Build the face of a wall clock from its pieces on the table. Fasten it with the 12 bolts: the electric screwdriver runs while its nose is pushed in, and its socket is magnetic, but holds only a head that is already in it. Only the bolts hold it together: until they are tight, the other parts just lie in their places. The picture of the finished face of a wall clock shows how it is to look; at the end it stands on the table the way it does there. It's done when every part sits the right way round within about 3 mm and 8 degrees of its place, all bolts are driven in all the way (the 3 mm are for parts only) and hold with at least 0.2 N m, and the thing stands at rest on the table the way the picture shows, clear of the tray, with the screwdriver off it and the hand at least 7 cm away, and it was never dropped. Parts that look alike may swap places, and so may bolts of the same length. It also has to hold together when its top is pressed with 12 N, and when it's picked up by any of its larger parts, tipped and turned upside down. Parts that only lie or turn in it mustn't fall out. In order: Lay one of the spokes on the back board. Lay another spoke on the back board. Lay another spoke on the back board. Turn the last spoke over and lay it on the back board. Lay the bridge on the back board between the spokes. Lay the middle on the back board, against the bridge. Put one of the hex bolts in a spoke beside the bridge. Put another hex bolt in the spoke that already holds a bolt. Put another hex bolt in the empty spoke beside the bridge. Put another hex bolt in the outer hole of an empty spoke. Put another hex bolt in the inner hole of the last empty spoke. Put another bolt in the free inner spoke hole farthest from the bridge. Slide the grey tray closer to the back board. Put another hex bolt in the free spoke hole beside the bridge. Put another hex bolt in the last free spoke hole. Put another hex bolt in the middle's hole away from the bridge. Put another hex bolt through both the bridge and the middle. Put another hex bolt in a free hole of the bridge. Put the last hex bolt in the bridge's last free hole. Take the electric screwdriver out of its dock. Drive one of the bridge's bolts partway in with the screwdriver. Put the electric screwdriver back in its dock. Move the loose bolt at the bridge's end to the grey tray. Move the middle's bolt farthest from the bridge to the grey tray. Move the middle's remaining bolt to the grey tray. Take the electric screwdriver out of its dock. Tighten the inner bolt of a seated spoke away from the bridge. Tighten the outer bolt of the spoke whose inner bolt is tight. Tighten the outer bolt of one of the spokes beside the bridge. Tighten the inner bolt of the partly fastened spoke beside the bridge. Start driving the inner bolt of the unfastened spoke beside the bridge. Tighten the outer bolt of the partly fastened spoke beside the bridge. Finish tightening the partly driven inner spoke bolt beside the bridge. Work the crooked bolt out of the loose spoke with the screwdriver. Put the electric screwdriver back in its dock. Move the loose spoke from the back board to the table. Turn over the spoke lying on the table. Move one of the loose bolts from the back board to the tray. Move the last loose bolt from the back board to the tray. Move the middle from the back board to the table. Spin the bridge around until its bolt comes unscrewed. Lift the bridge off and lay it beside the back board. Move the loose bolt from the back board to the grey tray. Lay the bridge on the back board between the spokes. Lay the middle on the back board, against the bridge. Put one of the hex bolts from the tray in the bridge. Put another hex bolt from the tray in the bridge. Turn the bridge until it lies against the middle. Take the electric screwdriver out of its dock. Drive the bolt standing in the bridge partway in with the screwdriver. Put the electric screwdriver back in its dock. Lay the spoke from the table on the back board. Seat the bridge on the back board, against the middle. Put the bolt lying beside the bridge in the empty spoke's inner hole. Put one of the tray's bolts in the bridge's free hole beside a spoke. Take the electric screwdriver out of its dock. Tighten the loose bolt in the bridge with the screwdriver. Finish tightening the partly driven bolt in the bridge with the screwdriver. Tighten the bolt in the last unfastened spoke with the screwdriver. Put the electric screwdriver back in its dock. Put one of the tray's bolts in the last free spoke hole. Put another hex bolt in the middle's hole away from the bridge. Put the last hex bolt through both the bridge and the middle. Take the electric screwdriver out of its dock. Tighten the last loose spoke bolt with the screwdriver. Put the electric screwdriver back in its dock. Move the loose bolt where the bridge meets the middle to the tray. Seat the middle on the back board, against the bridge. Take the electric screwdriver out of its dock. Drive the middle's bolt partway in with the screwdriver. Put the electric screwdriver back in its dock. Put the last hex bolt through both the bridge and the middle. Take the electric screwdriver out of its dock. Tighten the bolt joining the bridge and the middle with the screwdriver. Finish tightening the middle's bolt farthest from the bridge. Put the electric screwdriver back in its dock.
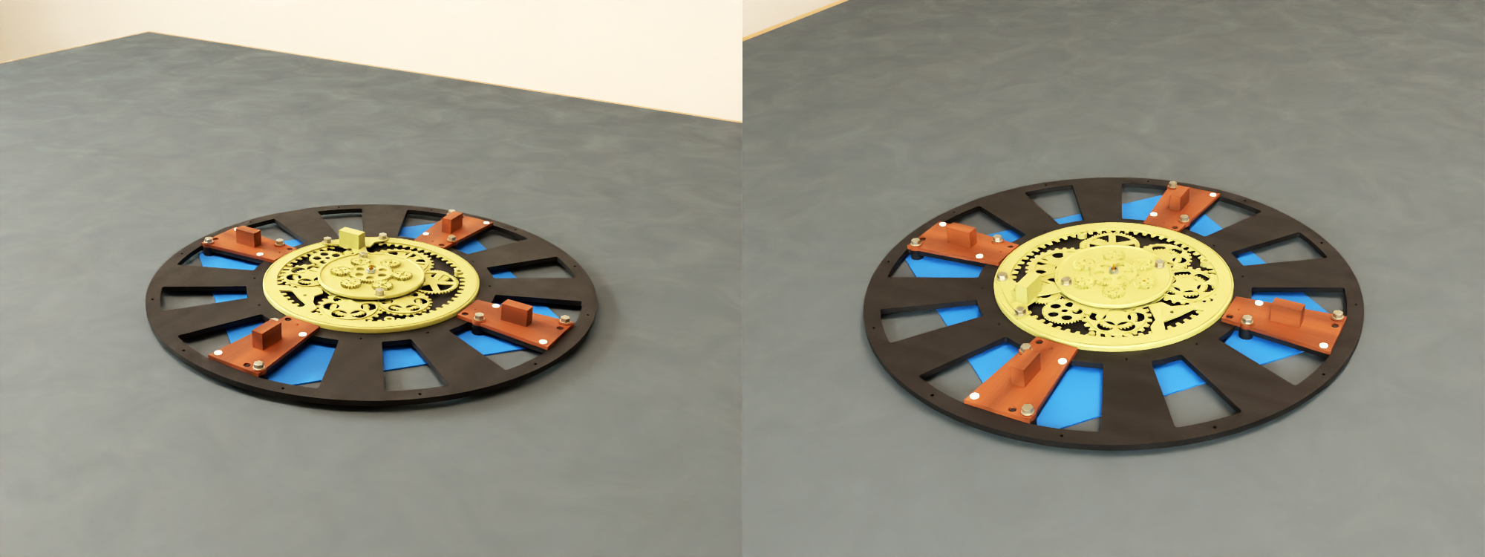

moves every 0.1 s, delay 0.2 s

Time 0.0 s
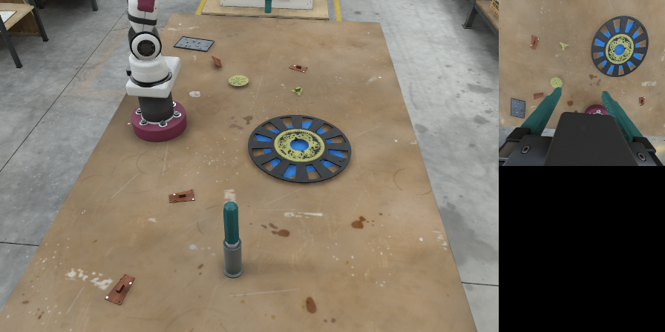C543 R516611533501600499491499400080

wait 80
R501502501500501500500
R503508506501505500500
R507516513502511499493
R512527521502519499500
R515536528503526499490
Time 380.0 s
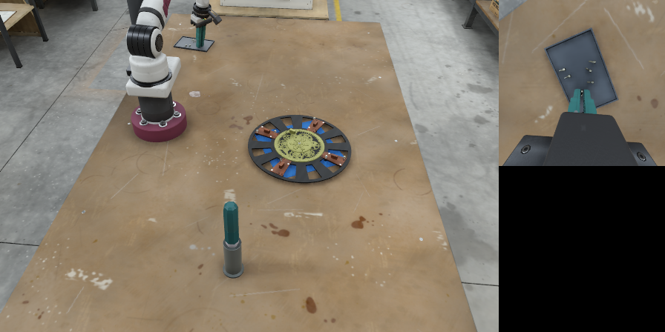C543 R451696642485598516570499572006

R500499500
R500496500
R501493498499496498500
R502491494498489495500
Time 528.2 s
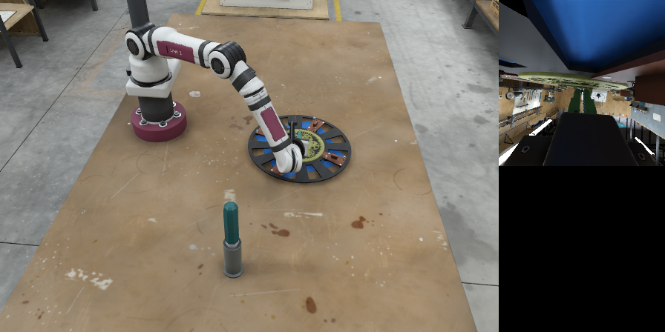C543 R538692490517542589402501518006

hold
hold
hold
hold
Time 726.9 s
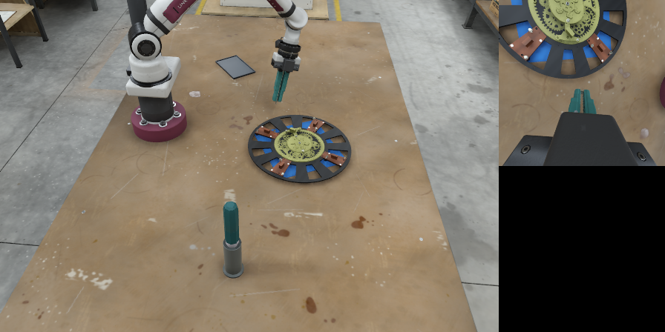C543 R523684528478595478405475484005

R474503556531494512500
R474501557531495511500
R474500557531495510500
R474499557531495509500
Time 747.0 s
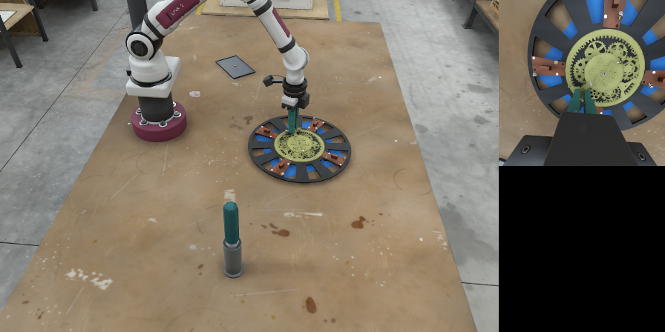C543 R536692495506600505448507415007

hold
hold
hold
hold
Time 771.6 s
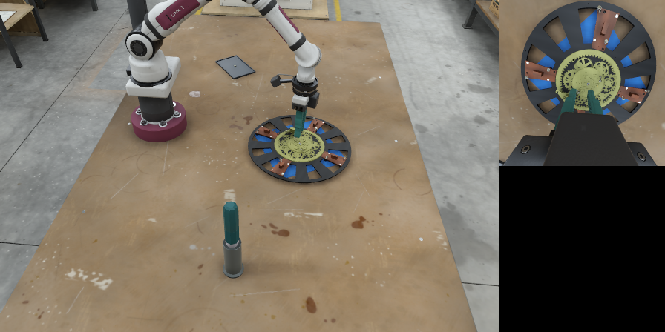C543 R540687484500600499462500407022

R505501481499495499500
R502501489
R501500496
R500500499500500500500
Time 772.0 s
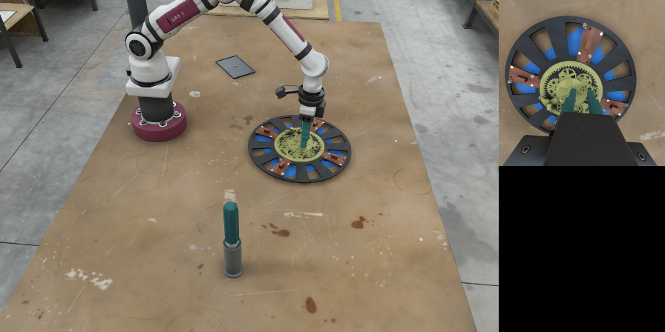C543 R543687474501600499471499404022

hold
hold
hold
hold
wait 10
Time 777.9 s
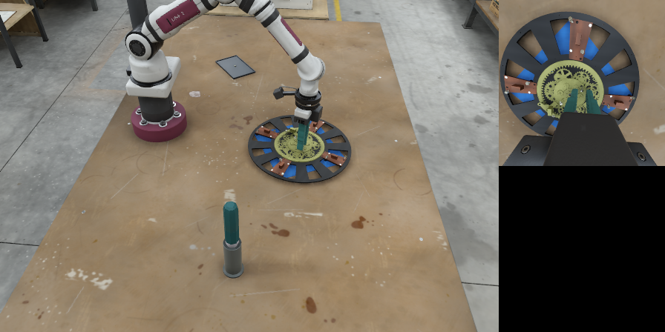C543 R541690474501600498455499411016

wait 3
R500500500500500500503
hold
R500502500500500500497
R500503500
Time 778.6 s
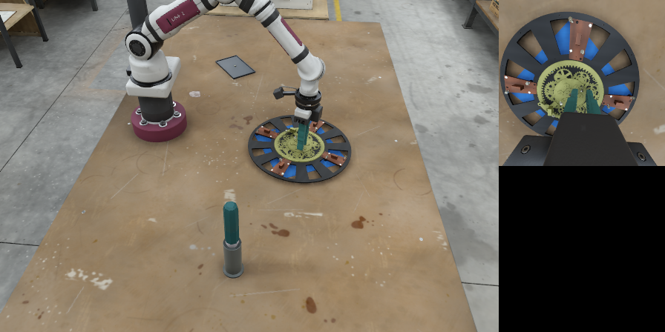C543 R541690474501600498455499411016

R500504500
R500504500
R500504500
R500503500
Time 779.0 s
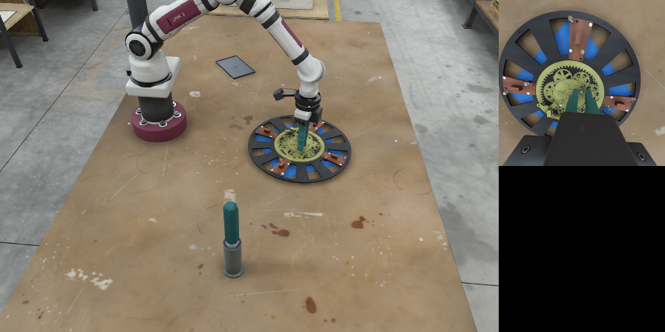C543 R541691474501600498455499411013

R500503500
R500503500500500500503
R500503500
hold
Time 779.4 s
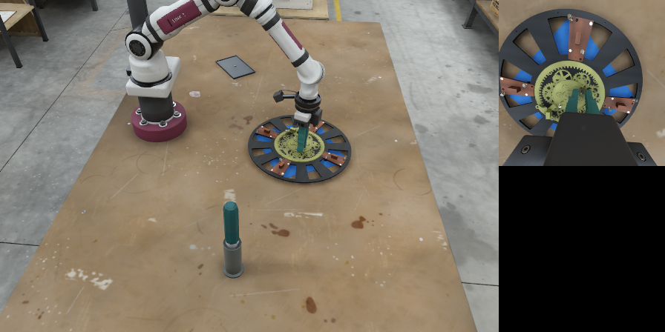C543 R541693474501600498455499411013

R500501500500500500497
hold
hold
hold
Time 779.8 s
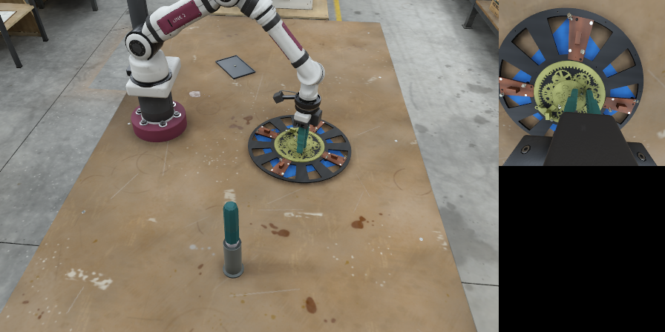C543 R541693474501600499455499411014

hold
hold
hold
R500501500500500500503
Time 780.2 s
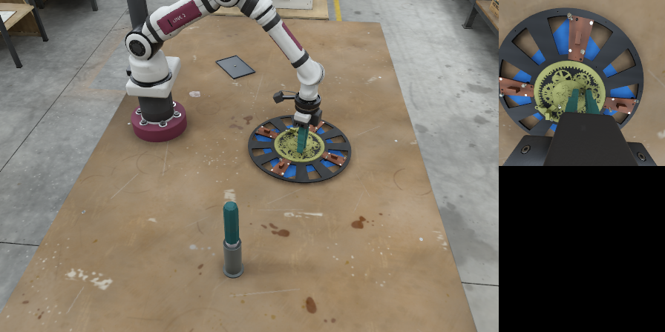C543 R541693474501600499455499411013

hold
hold
R500501500500500500497
hold
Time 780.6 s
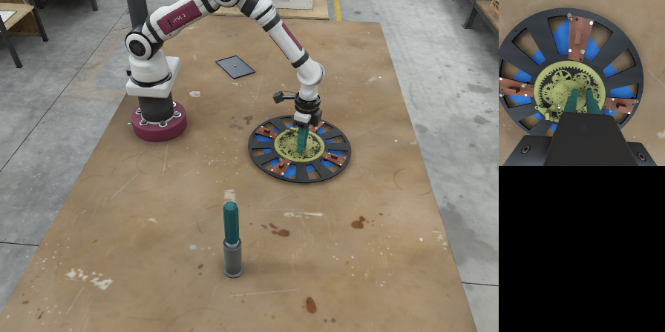C543 R541693474501600499455499411016

hold
hold
R500501500500500500496
hold
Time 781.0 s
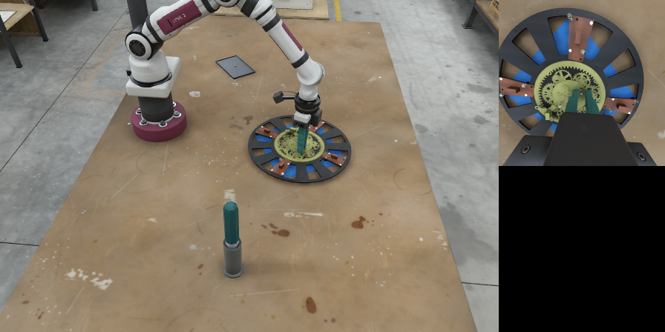C543 R541693474501600499455499411013

R499500500500500500497
hold
hold
hold
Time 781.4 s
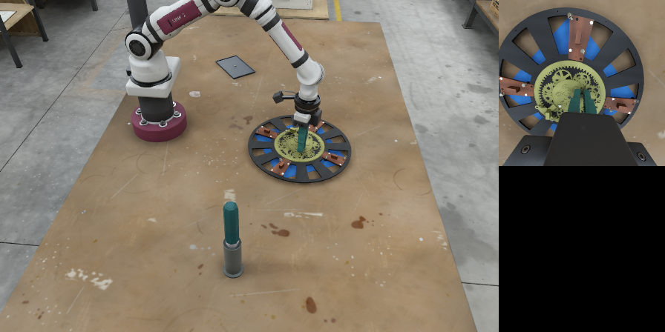C543 R541693475501600499455499411006

hold
hold
hold
hold
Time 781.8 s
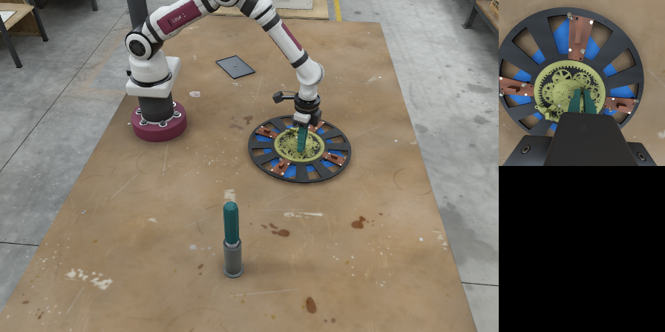C543 R541693475501600499455499411006

hold
hold
hold
hold
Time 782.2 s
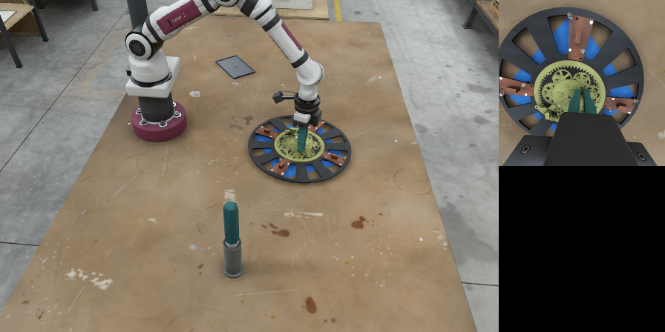C543 R541693475501600499455499411006

hold
hold
hold
hold
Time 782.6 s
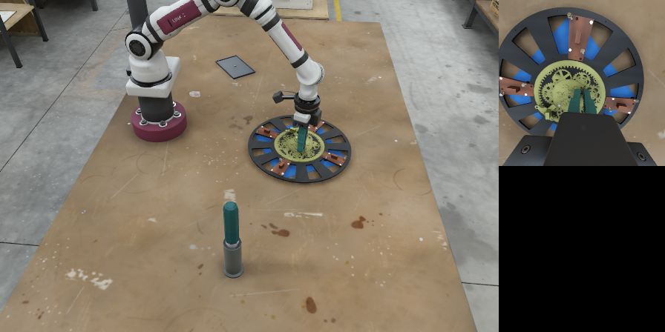C543 R541693474501600499455499411006

hold
hold
hold
hold
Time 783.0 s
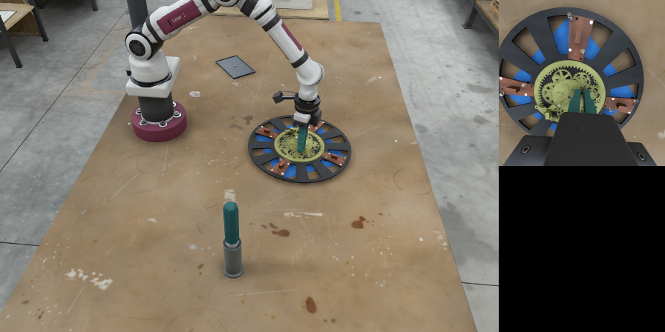C543 R541693474501600499455499411006

hold
hold
hold
hold
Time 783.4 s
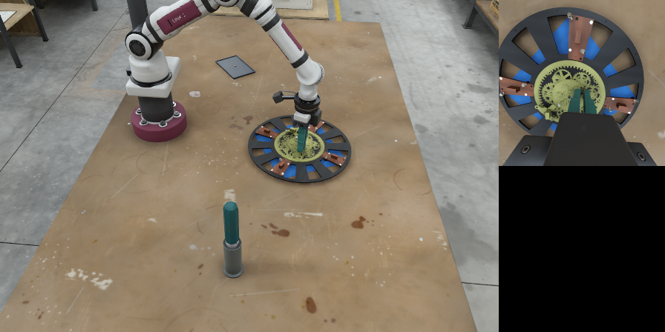C543 R541693474501600499455499411006

hold
hold
hold
hold
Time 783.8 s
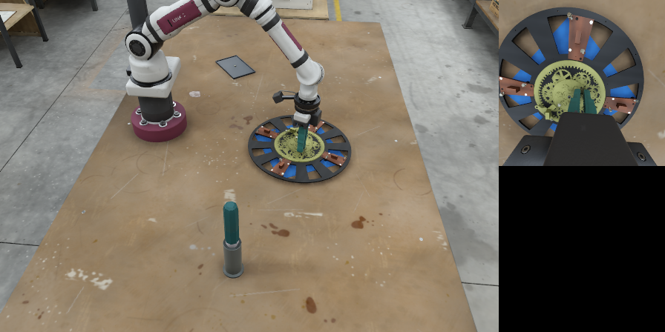C543 R541693474501600499455499411006

hold
hold
hold
hold
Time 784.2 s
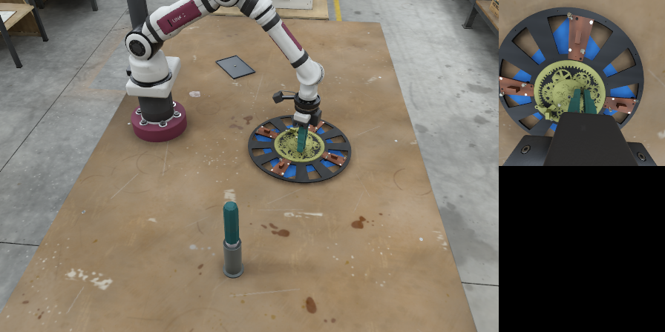C543 R541693474501600499455499411006

hold
hold
hold
hold
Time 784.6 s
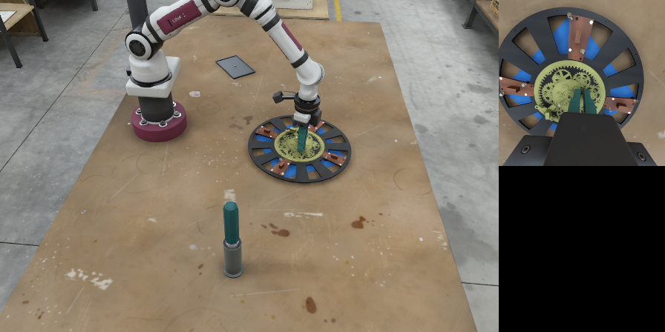C543 R541693474501600499455499411006

hold
hold
hold
hold
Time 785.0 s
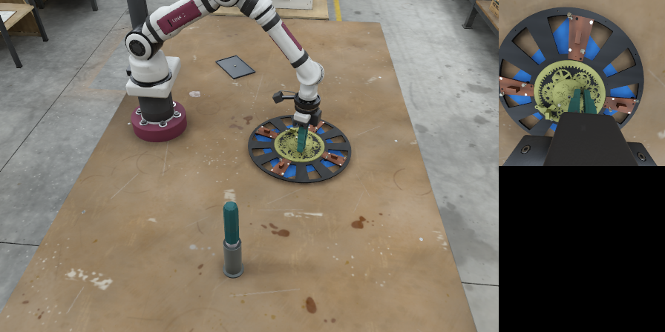C543 R541693474501600499455499411006

hold
hold
hold
hold
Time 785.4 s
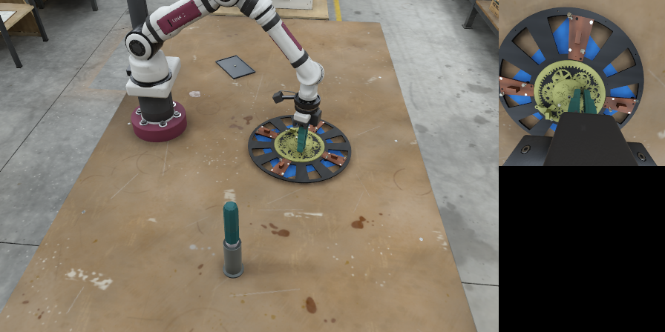C543 R541693474501600499455499411006

hold
hold
hold
R501499500
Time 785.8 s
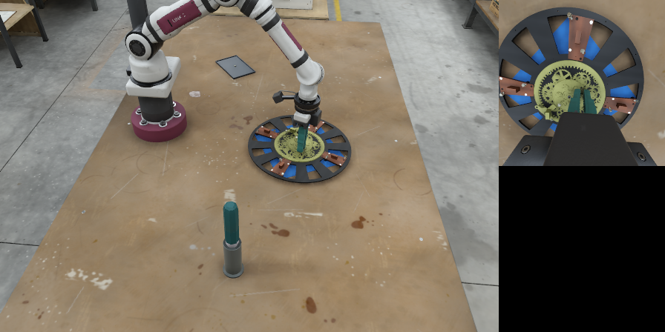C543 R541693474501600499455499411006

R501494500
R500488501
R498481506500499500500
R494480515500498500500
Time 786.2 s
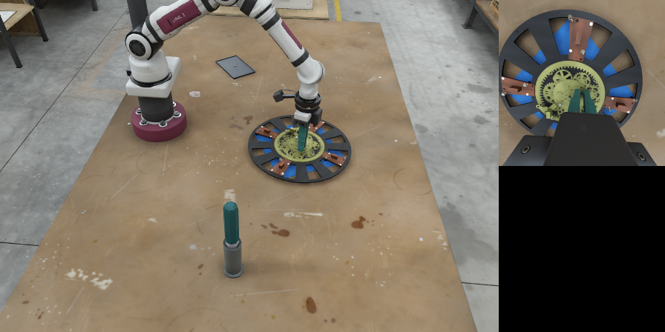C543 R541692474501600499455499411006

R488486528500496500500
R483494539500494501500
R480499548500494501500
R478501552500493501500
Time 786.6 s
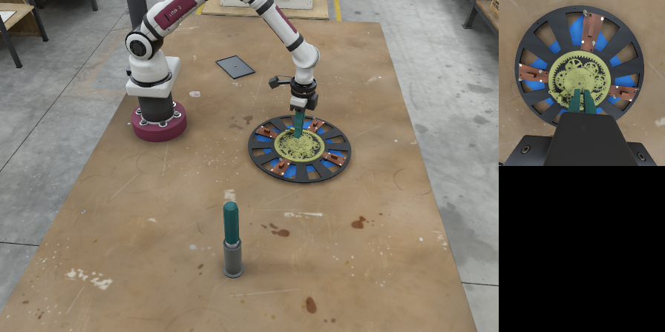C543 R539685481502600498458499409006

R478502553501493501500
R478502553501493501500
R477501553501493500500
R476501552501493500500
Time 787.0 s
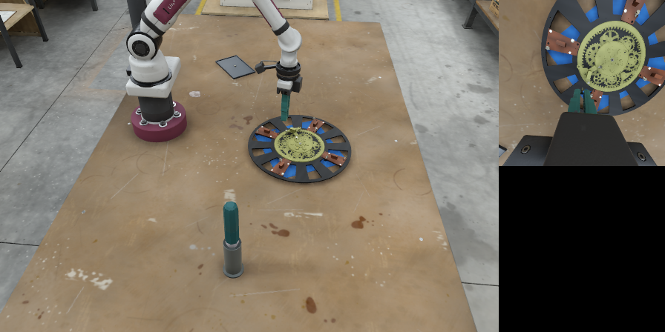C543 R530685501501600498467498406006

R476502551502493501500
R477502552502493501500
R478501553501493501500
R478501554501493501500
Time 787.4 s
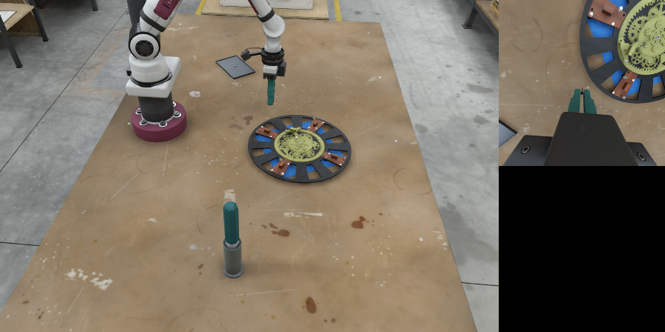C543 R519686525502600498478498402006

R479502554502493501500
R480502553502493501500
R481500552501493501500
R480499552501493500500
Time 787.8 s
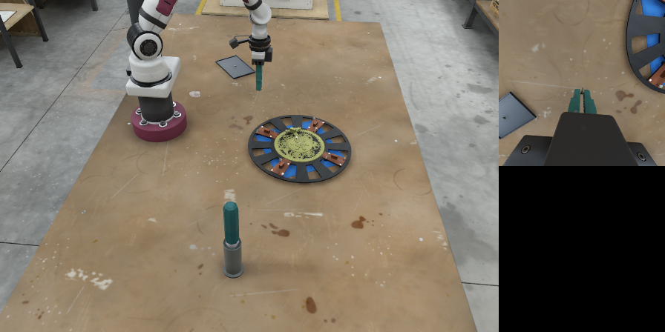C543 R510686547502600498488498401006

R479501552502493500500
R479502552502493501500
R479502553502493501500
R479501553501493501500
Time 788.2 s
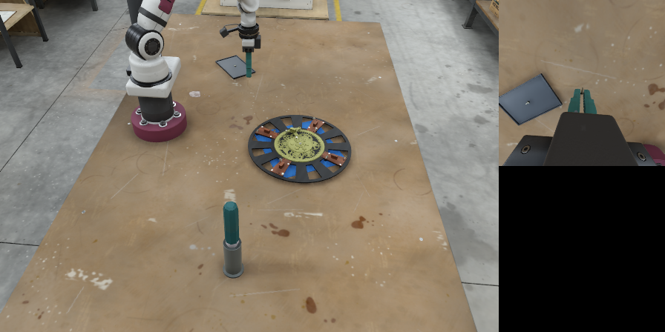C543 R502686565503600498497498400006

R478501553501493501500
R478502552502493501500
R478504551502493500500
R480507545501494500500
